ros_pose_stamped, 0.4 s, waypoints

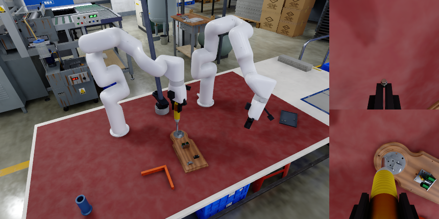R 262 -11 209, 1 -2 -100, 93 36 0, 34. L 454 356 75, 11 -41 -91, 69 -62 36, 2. Camera 1057 -404 858, -74 30 -60, 41 91 -6
right_pose: {position: {x: 0.2623, y: -0.0105, z: 0.2090}, orientation: {x: 0.566, y: 0.824, z: -0.005, w: 0.006}}
right_gripper: {position: 0.0336}
left_pose: {position: {x: 0.4536, y: 0.3563, z: 0.0754}, orientation: {x: 0.900, y: 0.379, z: -0.031, w: 0.213}}
left_gripper: {position: 0.0019}

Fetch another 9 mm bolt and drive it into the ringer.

right_pose: {position: {x: 0.2616, y: -0.0120, z: 0.2037}, orientation: {x: 0.566, y: 0.824, z: -0.003, w: 0.006}}
right_gripper: {position: 0.0207}
left_pose: {position: {x: 0.4472, y: 0.3127, z: 0.0769}, orientation: {x: 0.942, y: 0.237, z: -0.010, w: 0.238}}
left_gripper: {position: 0.0000}
